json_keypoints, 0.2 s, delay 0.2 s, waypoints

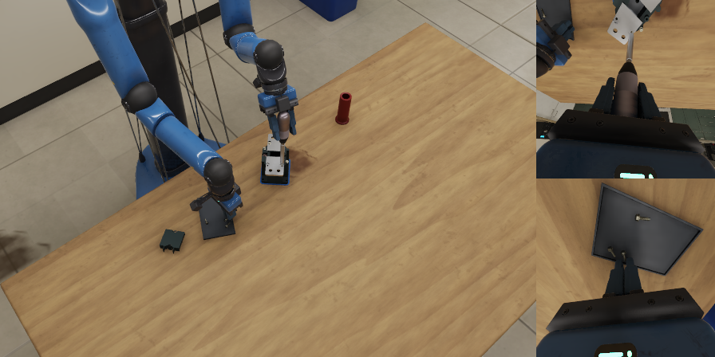R 525 -145 28, 0 9 -100, -100 -4 0, 6. L 531 58 250, 45 -12 -89, 26 96 0, 39. Base. Camera 1242 -577 1359, -45 37 -81, 64 77 -1
{"right": {"points": [525.1, -155.6, 147.6, 537.9, -144.5, 28.0, 511.6, -145.7, 28.0]}, "left": {"points": [477.3, 72.9, 356.2, 538.9, 86.4, 250.0, 523.4, 29.7, 250.0]}, "base": [0.0, 0.0, 0.000]}

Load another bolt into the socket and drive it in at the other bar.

{"right": {"points": [525.4, -158.3, 144.2, 538.8, -146.3, 24.8, 510.6, -147.3, 24.8]}, "left": {"points": [477.8, 74.1, 355.4, 534.2, 68.0, 249.1, 528.6, 47.8, 249.3]}}
